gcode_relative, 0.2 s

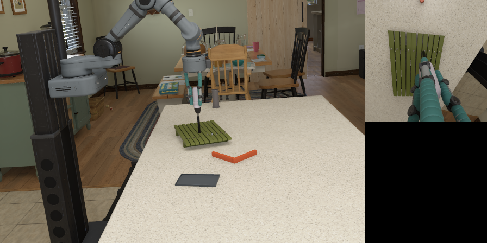R 599 -61 202, 0 0 -100, -45 -89 0, 33. Base. Camera 703 -1901 631, -9 96 -27, 99 7 -8

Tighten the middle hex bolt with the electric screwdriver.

G91 G1 X8.5 Y0.4 Z1.9 A0.0 B0.0 C0.0 S0.0
